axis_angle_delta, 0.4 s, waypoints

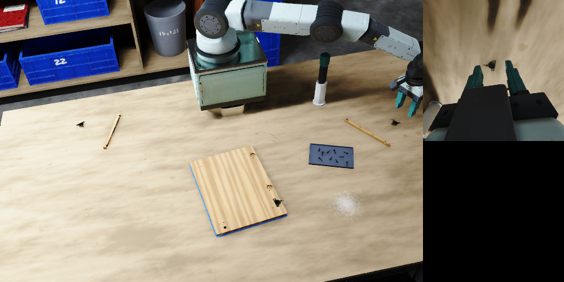R 283 582 70, 0 0 -100, 93 36 -1, 46. Camera 1352 -247 1173, -70 9 -71, 18 98 -6

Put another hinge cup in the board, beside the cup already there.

position: -0.1 -0.8 -1.1; rotation: 0.00 0.00 1.00 28.5
